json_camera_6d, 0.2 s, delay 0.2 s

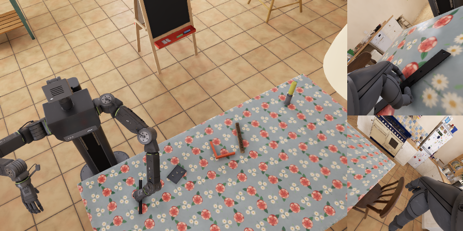R -636 404 1399, 6 60 80, 42 71 -57, 81, tips 13 -10 103, 18 89 104, 3 89 105, -11 90 102, -24 88 86. L -206 509 1836, 3 60 80, 100 -9 3, 8, tips 14 -24 90, 15 -52 92, 6 -37 55, -8 -34 50, -18 -34 45. Base. Camera 2513, -6 -60 -80
{"right": {"position": [-0.636, 0.404, 1.399], "rotation": [0.907, -0.369, 0.205, 0.417, 0.711, -0.566], "gripper": 0.081, "thumb": [0.013, -0.010, 0.103], "index": [0.018, 0.089, 0.104], "middle": [0.003, 0.089, 0.105], "ring": [-0.011, 0.090, 0.102], "little": [-0.024, 0.088, 0.086]}, "left": {"position": [-0.206, 0.509, 1.836], "rotation": [-0.087, -0.793, 0.602, 0.996, -0.086, 0.031], "gripper": 0.008, "thumb": [0.014, -0.024, 0.090], "index": [0.015, -0.052, 0.092], "middle": [0.006, -0.037, 0.055], "ring": [-0.008, -0.034, 0.050], "little": [-0.018, -0.034, 0.045]}, "base": [0.000, 0.000, 0.000]}

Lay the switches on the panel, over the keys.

{"right": {"position": [-0.636, 0.405, 1.399], "rotation": [0.907, -0.369, 0.205, 0.417, 0.711, -0.566], "gripper": 0.081, "thumb": [0.013, -0.010, 0.103], "index": [0.018, 0.089, 0.104], "middle": [0.003, 0.089, 0.105], "ring": [-0.011, 0.090, 0.102], "little": [-0.024, 0.088, 0.086]}, "left": {"position": [-0.207, 0.507, 1.833], "rotation": [-0.086, -0.794, 0.602, 0.996, -0.084, 0.030], "gripper": 0.000, "thumb": [0.015, -0.027, 0.090], "index": [0.016, -0.048, 0.090], "middle": [0.006, -0.037, 0.056], "ring": [-0.008, -0.034, 0.049], "little": [-0.018, -0.034, 0.045]}, "base": [0.000, 0.000, 0.000]}
